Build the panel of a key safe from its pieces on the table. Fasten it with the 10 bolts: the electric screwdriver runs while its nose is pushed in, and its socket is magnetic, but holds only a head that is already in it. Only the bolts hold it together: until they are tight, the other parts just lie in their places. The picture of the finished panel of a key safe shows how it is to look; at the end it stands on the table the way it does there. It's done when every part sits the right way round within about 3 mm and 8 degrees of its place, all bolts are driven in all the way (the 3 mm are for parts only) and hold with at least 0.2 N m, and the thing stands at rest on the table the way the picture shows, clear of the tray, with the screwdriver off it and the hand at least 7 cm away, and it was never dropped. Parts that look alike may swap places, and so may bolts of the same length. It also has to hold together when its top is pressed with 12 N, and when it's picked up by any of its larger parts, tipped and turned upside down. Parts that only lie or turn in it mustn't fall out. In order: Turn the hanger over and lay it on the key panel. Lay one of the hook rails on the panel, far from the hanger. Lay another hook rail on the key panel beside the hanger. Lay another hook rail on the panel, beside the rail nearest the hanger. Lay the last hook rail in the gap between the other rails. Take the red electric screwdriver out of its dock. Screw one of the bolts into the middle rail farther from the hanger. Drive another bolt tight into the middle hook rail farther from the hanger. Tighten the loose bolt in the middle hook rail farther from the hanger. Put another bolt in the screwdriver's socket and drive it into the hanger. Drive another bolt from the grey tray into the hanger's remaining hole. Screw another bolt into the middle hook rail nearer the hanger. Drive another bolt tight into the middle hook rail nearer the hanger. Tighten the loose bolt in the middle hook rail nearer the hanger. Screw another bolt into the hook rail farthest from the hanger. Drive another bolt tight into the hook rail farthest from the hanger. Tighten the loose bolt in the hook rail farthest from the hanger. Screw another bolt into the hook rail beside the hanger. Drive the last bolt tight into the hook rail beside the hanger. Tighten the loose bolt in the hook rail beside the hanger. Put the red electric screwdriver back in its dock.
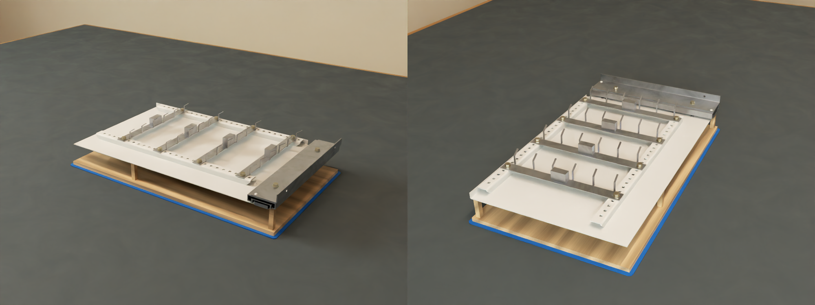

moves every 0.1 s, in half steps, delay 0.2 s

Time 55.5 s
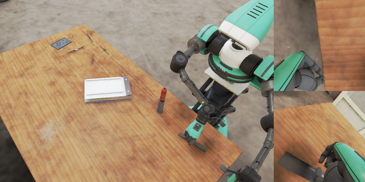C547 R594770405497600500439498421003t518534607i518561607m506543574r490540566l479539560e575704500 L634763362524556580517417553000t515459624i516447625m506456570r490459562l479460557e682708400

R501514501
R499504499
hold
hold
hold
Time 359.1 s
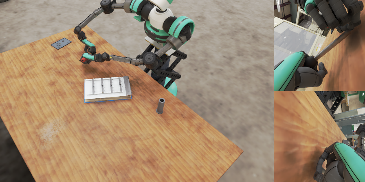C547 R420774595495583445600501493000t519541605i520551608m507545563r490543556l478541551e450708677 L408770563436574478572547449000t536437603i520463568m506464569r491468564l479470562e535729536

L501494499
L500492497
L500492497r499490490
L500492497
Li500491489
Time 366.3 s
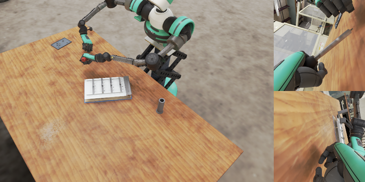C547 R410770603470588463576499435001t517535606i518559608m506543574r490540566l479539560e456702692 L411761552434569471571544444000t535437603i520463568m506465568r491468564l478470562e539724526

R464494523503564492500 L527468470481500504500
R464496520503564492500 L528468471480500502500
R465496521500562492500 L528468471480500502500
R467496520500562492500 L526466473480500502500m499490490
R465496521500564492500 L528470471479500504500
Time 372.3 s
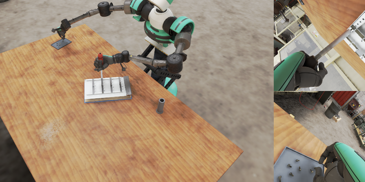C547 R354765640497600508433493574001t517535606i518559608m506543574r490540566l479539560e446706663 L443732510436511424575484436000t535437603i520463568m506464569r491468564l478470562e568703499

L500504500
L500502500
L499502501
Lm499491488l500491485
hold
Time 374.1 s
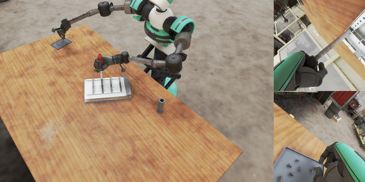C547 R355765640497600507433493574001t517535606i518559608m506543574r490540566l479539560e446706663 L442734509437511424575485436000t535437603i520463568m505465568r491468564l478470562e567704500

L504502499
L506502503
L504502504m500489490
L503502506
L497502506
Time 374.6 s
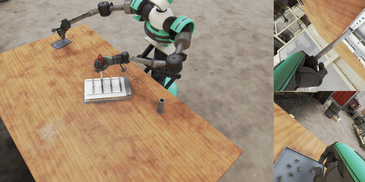C547 R354765640497600508433493574001t517535606i518559608m506543574r490540566l479539560e446706663 L443734509437511424575485436000t535437603i520463568m506465568r491468564l478470562e568704499

hold
L496502501r498490490
L496502498
L497502497m499489490
L499502496
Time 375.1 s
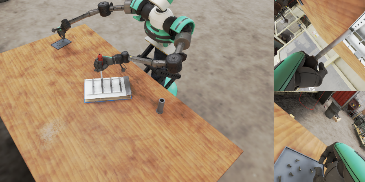C547 R354765640497600508433493574001t517535606i518559608m506543574r490540566l479539560e446706663 L443734510437511424575484436000t535437603i520463568m506465568r491468564l478470562e567704500

L503502494
L504502496r499490490
L506502500
hold
L503502503
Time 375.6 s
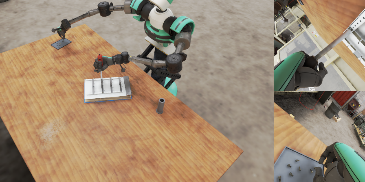C547 R354765640497600508433493574001t517535606i518559608m506543574r490540566l479539560e446706663 L443734509437512424575485435000t535437603i520463568m505464569r491468564l478470562e568704499

L501502504m500490489
L500502506
L498500504
hold
L497500500
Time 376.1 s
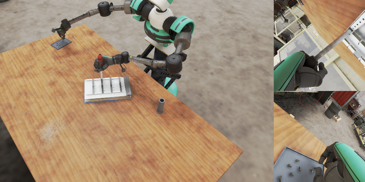C547 R354765640497600508433493574001t517535606i518559608m506543574r490540566l479539560e446706663 L443734510437511423575484436000t535437603i520463568m505464569r491468564l478470562e568704499

hold
L500502497
L501500499
Lm500490488
Li501491489r499490490
L501500501
hold
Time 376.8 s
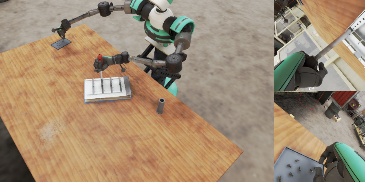C547 R354765640497600508433493574001t517535606i518559608m506543574r490540566l479539560e446706663 L443734509436511424575484435000t535437603i520463568m505464569r491468564l478470562e567704499

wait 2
Lm500490488
hold
L500502500
L500506500m500490489
L500508500
L500508500
L500508500
hold
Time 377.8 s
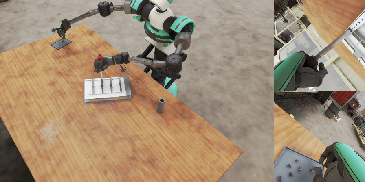C547 R355765640497600507433493574001t517535606i518559608m506543574r490540566l479539560e446706663 L443734509436511424575484435000t535437603i520463568m506465568r491468564l478470562e567704500

hold
L500508500
Li500491488m500489490
hold
hold
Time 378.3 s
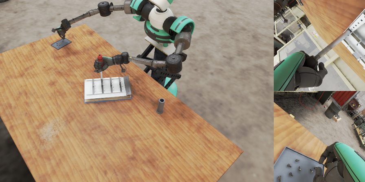C547 R355765640497600507433493574001t517535606i518559608m506543574r490540566l479539560e446706663 L443735509436512424575484435000t535437603i520463568m506465568r491468564l478470562e567705500

L500508500
hold
L501508501
R500500500
L500508500
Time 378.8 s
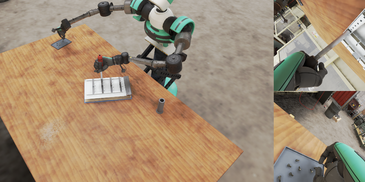C547 R355765640497600507433493574001t517535606i518559608m506543574r490540566l479539560e446706663 L443735509436512424575485435000t535437603i520463568m506465568r491468564l478470562e567705500

L500508500m499489490
hold
Li501491488
L500508500
hold
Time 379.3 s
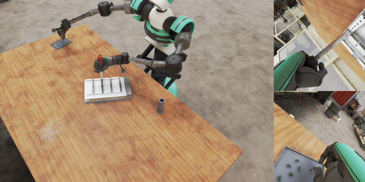C547 R355765640497600507433493574001t517535606i518559608m506543574r490540566l479539560e446706663 L443735509436512424575485435000t535437603i520463568m505465568r491468564l478470562e567705500

L501508501m500490490
hold
L500508500m500490489
hold
L500508500
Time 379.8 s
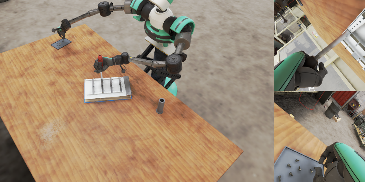C547 R355765640497600507433493574001t517535606i518559608m506543574r490540566l479539560e446706663 L443736509436512424575485435000t535437603i520463568m505464569r491468564l478470562e567705500

hold
hold
hold
L501508501
hold
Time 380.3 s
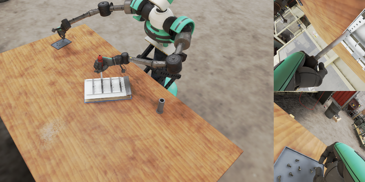C547 R355765640497600507433493574001t517535606i518559608m506543574r490540566l479539560e446706663 L443736509437512424575485435000t535437603i520463568m505464569r491468564l478470562e567705500

Le530642535
L500506500m500490488
L503504494r499490491
L501494499i501491489
L500488500
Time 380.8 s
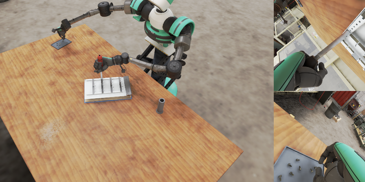C547 R355765640497600508433493573001t517535606i518559608m506543574r490540566l479539560e446707663 L442736509436512424574484435000t535437603i520463568m505464569r491468564l478470562e570718503

L500484500
L501476501m500490489
L503468500
L503472500
L501476499m500490490
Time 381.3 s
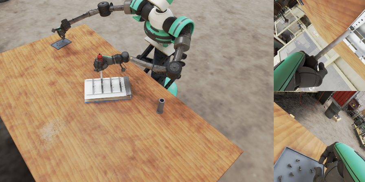C547 R354765640497600508433493574001t517535606i518559608m506543574r490540566l479539560e446706663 L442732509436511424575484435000t535437603i520463568m506465568r491468564l478470562e571721503

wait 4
Lm500489490
hold
L501498499
L503498486501504499500l500491486
L507498469501510499500
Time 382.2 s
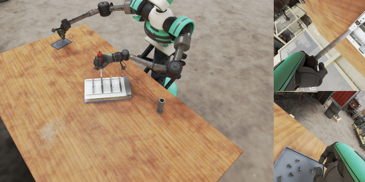C547 R354765640497600508433493574001t517535606i518559608m506543574r490540566l479539560e446706663 L443729509437511423575484436000t535437603i520463568m506465568r491468564l478470562e571719502

L510500444500516500500m499489491
L514500427500522500500
L516500417501526499500
L514498416501526499500
L512498428503520500500
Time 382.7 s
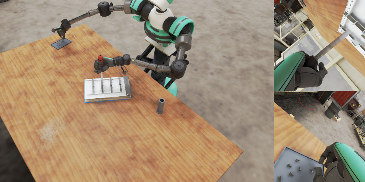C547 R354765640497600507433493574001t517535606i518559608m506543574r490540566l479539560e446706663 L444729500429511430568484428000t535437603i520463568m505464568r491468564l478470562e577714499

L509498445503516500500
L505500470m500490490
hold
L501500501
L501498501499500499500i500491488
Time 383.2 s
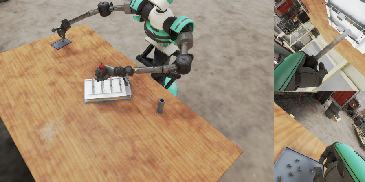C547 R354765640497600508433493574001t517535606i518559608m506543574r490540566l479539560e446706663 L446729484419511443556485418000t535437603i520463568m505464569r491468564l478470562e581701496

hold
hold
hold
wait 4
L499498493i501491488r499491490
L498498480
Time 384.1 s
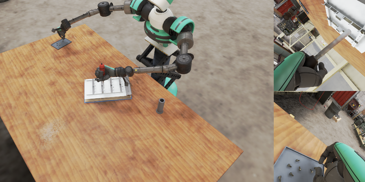C547 R354765640497600508433493574001t517535606i518559608m506543574r490540566l479539560e446706663 L446729484419511443555484418000t535436603i520463568m505464568r491468564l478470562e581701496

L497500473
L495502477
L496506487
L500510494
L503514500
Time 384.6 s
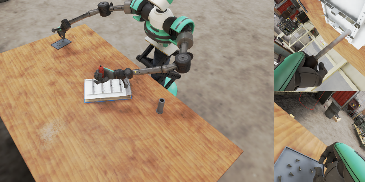C547 R354765640497600508433493574001t517535606i518559608m506543574r490540566l479539560e446706663 L445730480419511443555484418000t535436603i520463568m505464568r491468564l478470562e579699496

L501516501
L501510501r498490490
L500504503
hold
hold
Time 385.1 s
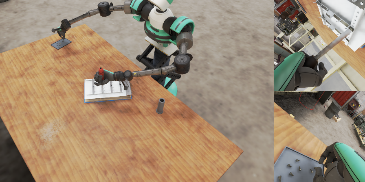C547 R354765640497600508433493574001t517535606i518559608m506543574r490540566l479539560e446706663 L445733479419511443555484418000t535436603i520463568m505464568r491468564l478470562e579702496

hold
L501500501
L501506501
L500512500
L500516500
L500518500r499490491
L500514497
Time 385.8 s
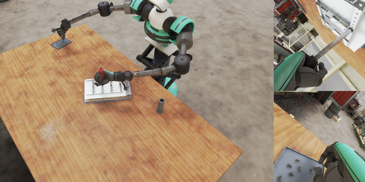C547 R355765640497600508433493574001t517535606i518559608m506543574r490540566l479539560e446706663 L445734479419511443555484418000t535436603i520463568m505464568r490468564l478470562e578703497

L500512497i501492487
hold
L501512499
hold
hold
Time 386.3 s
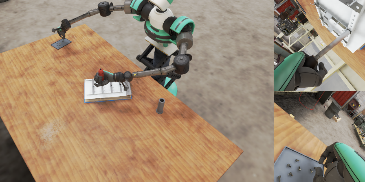C547 R355765641497600507433493574001t517535606i518559608m506543574r490540566l479539560e446706663 L445735479419512443555484418000t535436603i520463568m505464568r491468564l478470562e578703497

hold
L503512500
L501512501r499490490
hold
L500512500
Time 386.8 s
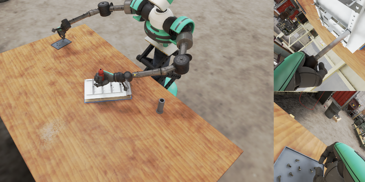C547 R355765640497600507433493574001t517535606i518559608m506543574r490540566l479539560e446706663 L445736479419512443555484418000t535436603i520463568m505464568r491468564l478470562e578703497

hold
L499512499
Li501491488m500489491
L500512497
hold
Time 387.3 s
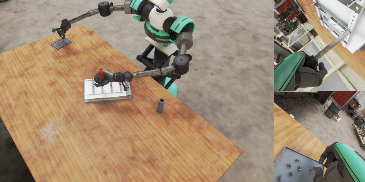C547 R355765640497600507433493574001t517535606i518559608m506543574r490540566l479539560e446706663 L445736479419512443556484418000t535437603i520463568m505465568r491468564l478470562e578704497

L501512499
hold
hold
hold
hold
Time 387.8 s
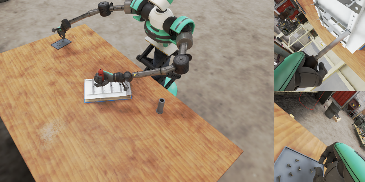C547 R355765641497600507433493574001t517535606i518559608m506543574r490540566l479539560e446706663 L445736479419512443555484418000t535437603i520463568m506464568r491468564l478470562e577703497

Lr499490491
hold
hold
hold
Li500491488
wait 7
L501508499
L501502499i501491488
L501496499l501491486
L501490499m499489491
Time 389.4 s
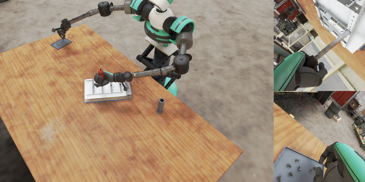C547 R355765641497600507433493574001t517535606i518559608m506543574r490540566l479539560e446706663 L445736479419512443555484418000t535437603i520463568m506464568r491468564l478470562e578703497

L501484499
L503476500
L503468500
L501474501m500489491
L500482500
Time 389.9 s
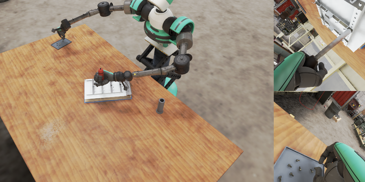C547 R354765640497600508433493574001t517535606i518559608m506543574r490540566l479539560e446706663 L445733479419511443555484418000t535437603i520463568m505464568r491468564l479469562e579702496

Ll500491486
hold
hold
hold
hold
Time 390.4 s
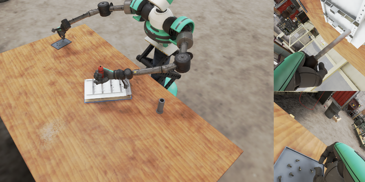C547 R354765640497600508433493574001t517535606i518559608m506543574r490540566l479539560e446706663 L445729479419511443555484418000t535437603i520463568m505464568r491468564l478470562e579699496

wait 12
Ll499491486
hold
Lm500490490
Lr499491490
Ll500491486
hold
hold
hold
hold
hold
Lr498490490
hold
hold
Ll501491486
hold
hold
hold
hold
R501506501500502500500
R503520503 Lr499490490
R503534503 Lm500489491
R501542501
R501536501
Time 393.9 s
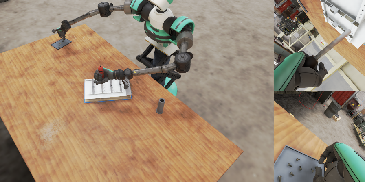C547 R355768641497600508433493574001t517535606i518559608m506543574r490540566l479539560e446707662 L445729479419511443555484418000t535437603i520463568m506464568r491468564l478470562e579699496

R501524501 Lm499489491
R501512501
hold
hold
Ll500491486
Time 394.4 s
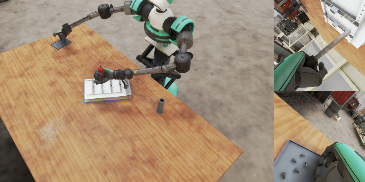C547 R355775641497600508433493574001t517535606i518559608m506543574r490540566l479539560e446710660 L445729479419511443555484418000t535437603i520463568m505464568r491468564l478469562e579699496

Lr499490491
hold
R500500500
R500500497
R500500497
R500500500
hold
R501502501t500504500i500496500 Lm500490490
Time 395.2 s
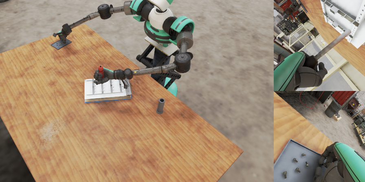C547 R355775640497600508433493574001t517535606i518559608m506543574r490540566l479539560e446710660 L445729479419511443555484418000t535437603i520463568m505464568r491468564l478470562e579699496

Rt500505500i501495500
Ri501495500
Ri501495499
Rt500502500i500496500
Rt500502500
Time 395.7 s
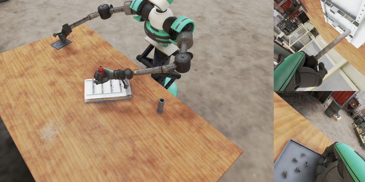C547 R355775640497600508433493574000t517540606i519554608m506543574r490540566l479539560e446711660 L445729479419511443555484418000t535437603i520463568m505464568r491468564l478470562e579699496

Rt500499499i500499499 Lr499491490
Rt501502498i501497498m500500498r500500498l500501498
Rm500500497r500500497l501500497
Rm500500497 Lm500489491
Rt500503499m500500497r500500497l501500497
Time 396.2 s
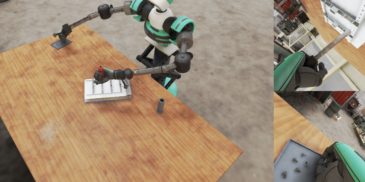C547 R355775641497600508433493574000t518539606i519552608m507544573r490540565l479539559e446711660 L445729479419511443555484418000t535437603i520463568m505464568r491468564l478470562e579699496

R500500500m500500497r500500497
Rm500500497
Rm500500497r500501498l500501498
Rr500501498 Ll499492486
hold
Rr500501499
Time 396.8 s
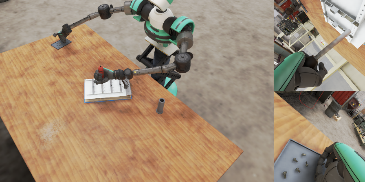C547 R355775641497600508433493574000t518540606i520552608m507544568r490540561l479540555e446711660 L445729479419511443555484418000t535437603i520463568m506464568r491468564l478470562e579699496

Rm500501499r500501499
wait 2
R500496500 Ll500491485
R500492500
R499486501 Ll501491485
R500480503
R501472501
R503466500
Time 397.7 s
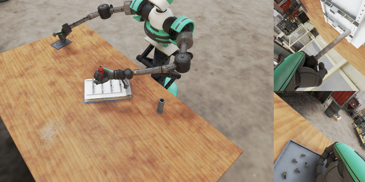C547 R355774640497600508433493574000t518540606i520552608m507545566r490542559l479540554e446710660 L445729479419511443555484418000t535437603i520463568m506464568r491468564l478470562e579699496

R501466499
R501468499
R501476499
hold
hold
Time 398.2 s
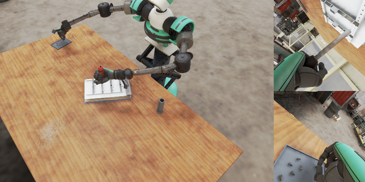C547 R355767640497600508433493574000t518540606i520552608m507545566r490542559l479540554e446708662 L445729479419511443555484418000t535437603i520463568m506464568r491468564l478470562e579699496

Lr498490491
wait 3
Ll500491486
hold
hold
Lr499490490
Lm499490490
hold
R504498499500494500500 L501496501
R512500492500482497500 L500492500
R520502487502466496500 L497488503501500499500
